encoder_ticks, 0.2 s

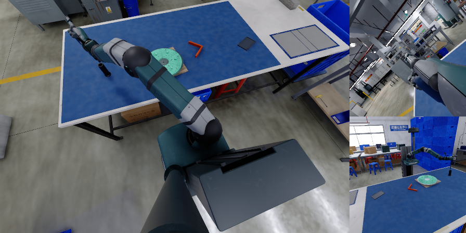R joints -33 58 60 -28 90, 778 500 305, 35 94 0, 94 -35 0, 0, tips 65 96 80, 22 48 79, 5 48 80. Torso joints 559. Base. Camera -7 155 725, 34 -12 -93, -33 -95 0
1676,2713,2728,1728,3073,0,65,96,80,22,48,79,5,48,80,559,0,0,2048

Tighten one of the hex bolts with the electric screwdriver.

1676,2711,2730,1732,3070,0,63,96,80,22,48,75,5,47,75,560,0,0,2048
